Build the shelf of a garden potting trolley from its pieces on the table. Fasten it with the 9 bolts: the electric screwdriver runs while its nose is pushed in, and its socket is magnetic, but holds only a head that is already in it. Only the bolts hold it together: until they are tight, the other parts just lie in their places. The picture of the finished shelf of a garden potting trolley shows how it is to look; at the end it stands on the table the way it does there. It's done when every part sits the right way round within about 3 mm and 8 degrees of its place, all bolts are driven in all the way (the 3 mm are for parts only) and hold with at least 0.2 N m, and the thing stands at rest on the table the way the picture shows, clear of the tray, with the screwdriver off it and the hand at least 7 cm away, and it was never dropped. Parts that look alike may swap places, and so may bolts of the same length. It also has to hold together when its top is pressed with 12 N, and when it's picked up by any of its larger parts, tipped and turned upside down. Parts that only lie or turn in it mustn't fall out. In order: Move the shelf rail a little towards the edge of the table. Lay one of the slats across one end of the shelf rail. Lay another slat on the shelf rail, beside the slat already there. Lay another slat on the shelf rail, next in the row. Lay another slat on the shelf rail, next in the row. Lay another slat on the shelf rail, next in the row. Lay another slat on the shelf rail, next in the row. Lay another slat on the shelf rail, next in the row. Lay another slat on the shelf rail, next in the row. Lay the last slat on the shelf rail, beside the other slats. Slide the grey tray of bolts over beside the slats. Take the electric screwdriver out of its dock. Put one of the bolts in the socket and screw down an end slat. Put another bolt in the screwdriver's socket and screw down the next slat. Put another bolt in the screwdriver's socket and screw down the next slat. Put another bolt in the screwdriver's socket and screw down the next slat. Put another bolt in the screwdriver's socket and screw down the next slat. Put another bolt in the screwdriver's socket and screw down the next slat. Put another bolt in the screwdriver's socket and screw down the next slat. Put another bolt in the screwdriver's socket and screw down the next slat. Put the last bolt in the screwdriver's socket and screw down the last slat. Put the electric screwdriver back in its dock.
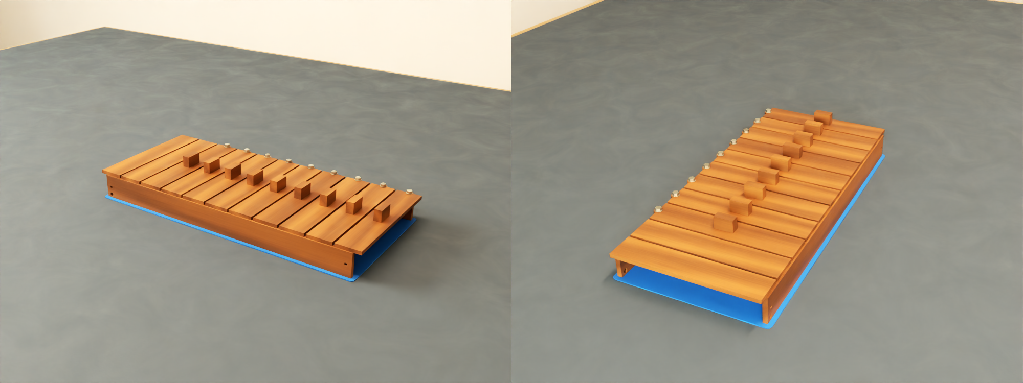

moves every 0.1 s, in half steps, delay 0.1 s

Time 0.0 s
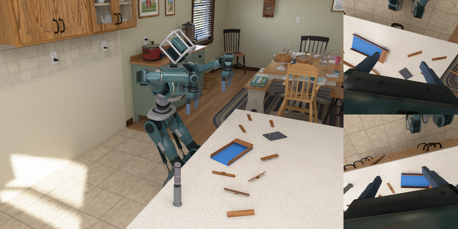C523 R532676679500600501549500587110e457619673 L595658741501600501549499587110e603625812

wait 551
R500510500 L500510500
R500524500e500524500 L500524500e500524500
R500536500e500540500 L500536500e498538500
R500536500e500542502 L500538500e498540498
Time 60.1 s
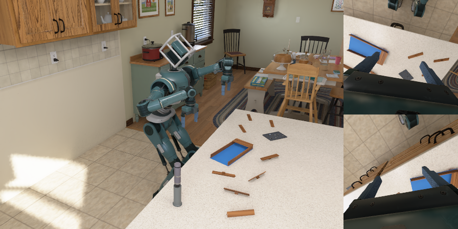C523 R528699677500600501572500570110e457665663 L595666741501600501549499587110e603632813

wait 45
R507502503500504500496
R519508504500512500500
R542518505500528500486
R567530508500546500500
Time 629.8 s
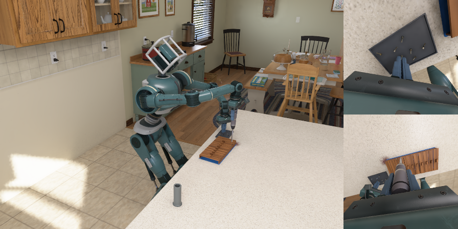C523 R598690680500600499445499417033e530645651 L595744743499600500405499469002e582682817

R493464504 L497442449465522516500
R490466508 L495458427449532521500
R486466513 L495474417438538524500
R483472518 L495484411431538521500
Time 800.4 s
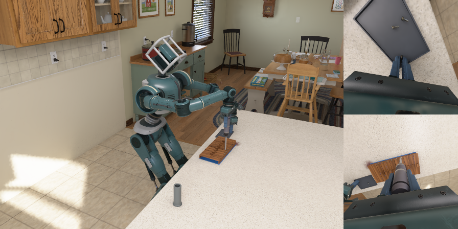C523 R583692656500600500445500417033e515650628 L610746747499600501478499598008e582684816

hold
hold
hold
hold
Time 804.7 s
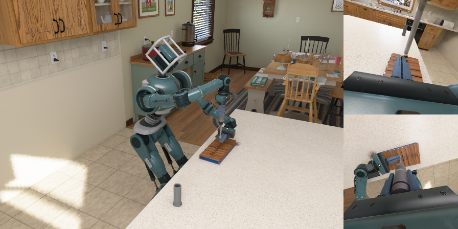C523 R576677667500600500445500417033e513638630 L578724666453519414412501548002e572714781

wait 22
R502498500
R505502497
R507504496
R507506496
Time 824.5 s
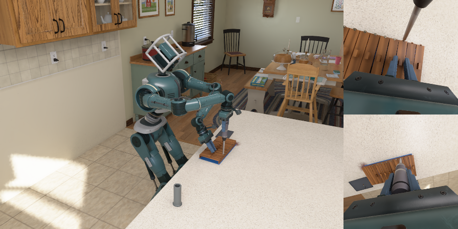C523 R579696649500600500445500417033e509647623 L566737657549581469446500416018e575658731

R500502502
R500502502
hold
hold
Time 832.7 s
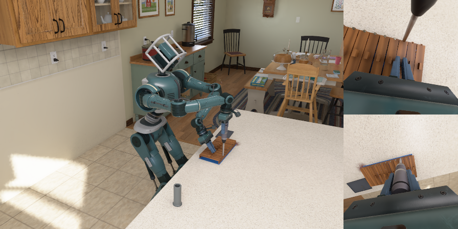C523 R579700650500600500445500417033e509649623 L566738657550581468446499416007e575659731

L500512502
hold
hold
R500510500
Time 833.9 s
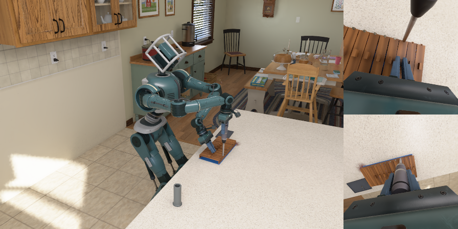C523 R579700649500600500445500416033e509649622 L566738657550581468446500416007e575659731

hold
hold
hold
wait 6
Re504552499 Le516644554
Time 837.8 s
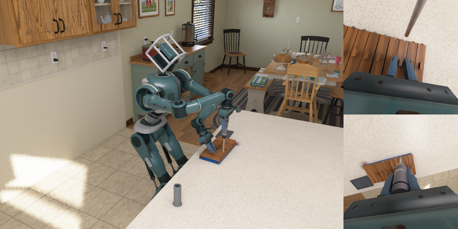C523 R579692649500600500445500417033e510651623 L566739658549581469446500416018e577677737

L500496500
R500498500
L500494500
L497490503500500500496
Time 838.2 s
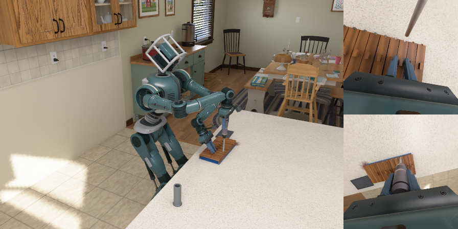C523 R579692649500600500445500417033e510651623 L566738658549581469446500416018e577676737

L493474506
L488458509500500500496
L494456528505504503500
L504468556511508506500
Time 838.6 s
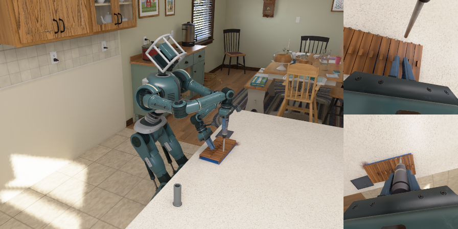C523 R579692649500600500445500417033e510651623 L564731659549581469446500416010e578674738

L517484578516512509500
L525496587519516512500
L530506592521518514500
L530510594521520514500
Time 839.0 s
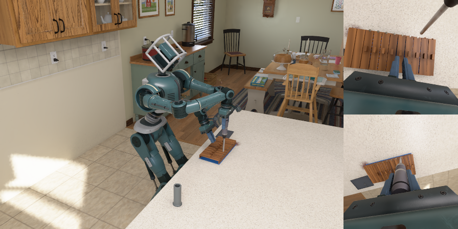C523 R579692649500600500445500417033e510651623 L568728675540588474438505422010e586670749

L531512596519520512500
L533514595519518514500
L535512595519518514500
L535508597517520515500
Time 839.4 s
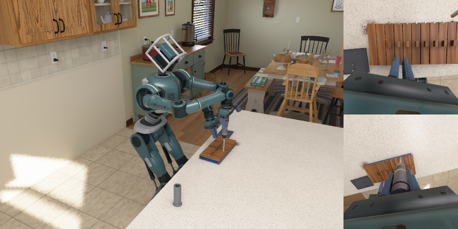C523 R579692649500600500445500417033e510651623 L574731695528594482427508432010e592667769

L533506595515520515500
L532508593516520517500
L532510591516520517500
L532510593515520515500e489482584
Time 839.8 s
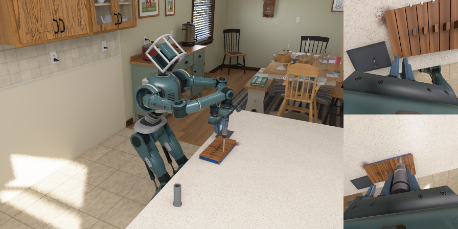C523 R579692649500600500445500417033e510651623 L581732715514598489417506445010e593664790

L530508594515520515500
L528508592514520517500
L522516575511516514500
L514528548506510509500
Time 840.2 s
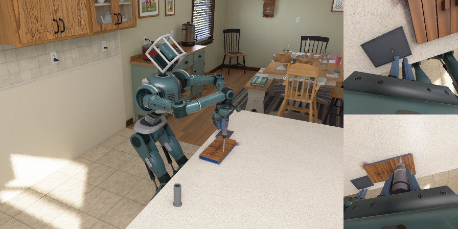C523 R579692649500600500445500417033e510651623 L586734735501600498409500458010e590661807

L507530521503506503500
L502524508502502502500
L500514502
L500504500
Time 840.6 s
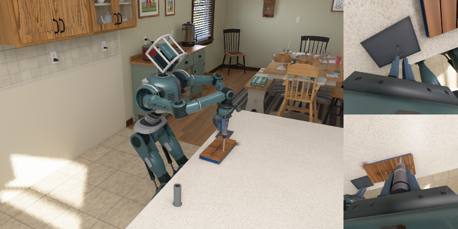C523 R579692649500600500445500417033e510651623 L588739739498600500408498461010e588663811

hold
hold
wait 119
L500504500
L502510498
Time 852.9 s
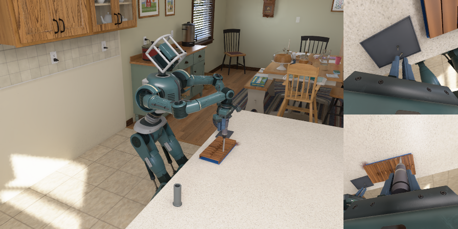C523 R579692649500600500445500417033e510651623 L588739739498600500408499461010e588663811

L502518498500502500500
L499526496
L498524498
L500518500
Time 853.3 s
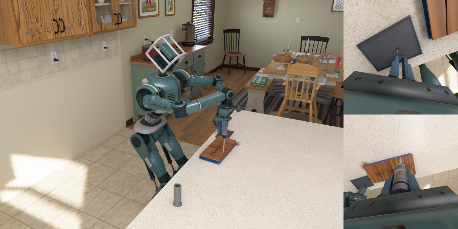C523 R579692649500600500445500417033e510651623 L588744738498600500408499462010e589665810

L500512500
hold
L500502500
L500502500500500500490
hold
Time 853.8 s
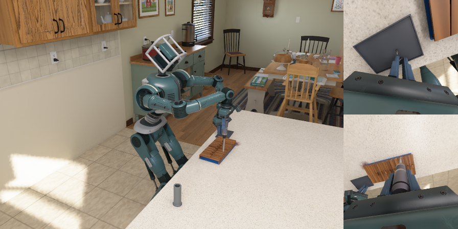C523 R579692649500600500445500417033e510651623 L588746738498600500408499462010e589666809

hold
hold
L500504502
hold
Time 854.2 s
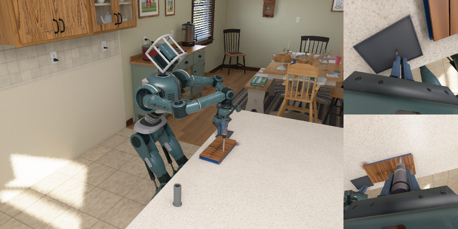C523 R579692649500600500445500417033e510651623 L588745738498600500408499462005e589666809

hold
hold
L500500500500500500500
hold
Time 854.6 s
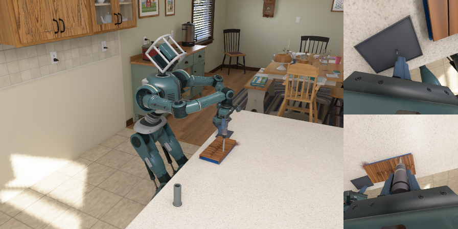C523 R579692649500600500445500417033e510651623 L588745738499600500408499462000e589666809

hold
hold
hold
hold
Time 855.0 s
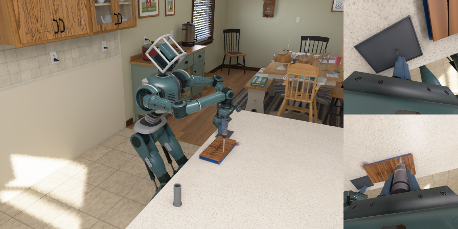C523 R579692649500600500445500417033e510651623 L588745738499600500408499462000e589666809

hold
hold
hold
hold
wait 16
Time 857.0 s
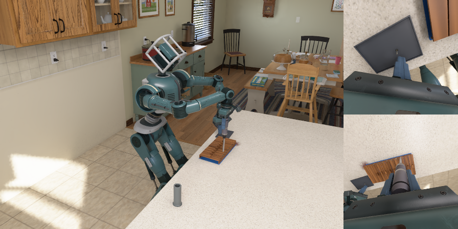C523 R579692649500600500445500417033e510651623 L588745738499600500408499462000e589666809

hold
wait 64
L500496500
L500490502500500500514
L501482504500500500507
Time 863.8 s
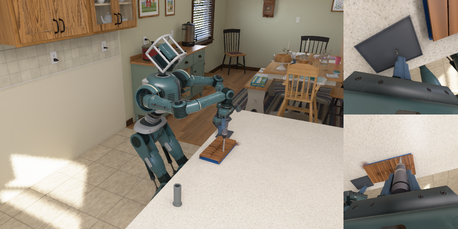C523 R579692649500600500445500417033e510651623 L588744738499600500408499462000e589666809

L501478506500498500509
L499478504
L499484504
hold
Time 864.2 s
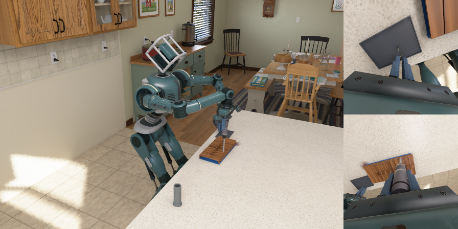C523 R579692649500600500445500417033e510651623 L588740739499600500408499461008e588664811

hold
hold
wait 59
L500502500504500501500
L500506500509502504500
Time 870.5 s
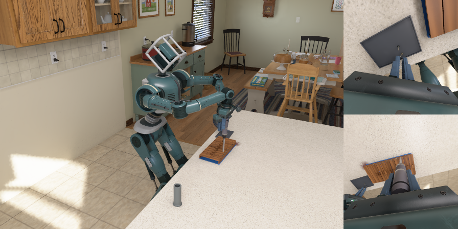C523 R579692649500600500445500417033e510651623 L588740739499600500408499461008e588664811

L500512498518502508503
L497518497529504512500
L495522495529504512500
L497522497518502506500
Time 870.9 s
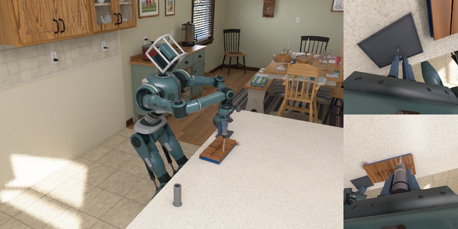C523 R579692649500600500445500417033e510651623 L588743739492598516407498463011e591665804

L500518500509500502500
L500510500502500500500
L500506500500500500495
hold
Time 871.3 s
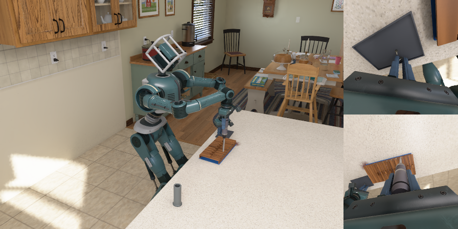C523 R579692649500600500445500417033e510651623 L587746739490597521407499463011e592667797

hold
hold
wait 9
L502500502
L505498503
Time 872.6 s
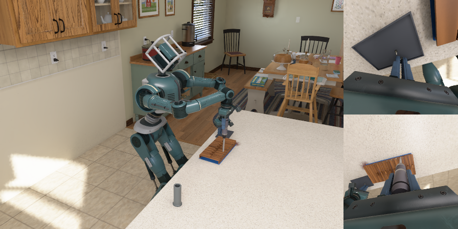C523 R579692649500600500445500417033e510651623 L587746738490597521407498463006e592667797

L509498506
L512496508
L516498507
L518500508
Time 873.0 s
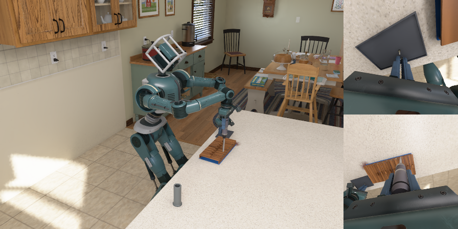C523 R579692649500600500445500417033e510651623 L589745740490597521407498463006e592666798

L518500508
L516500509
L512502508
L509504504
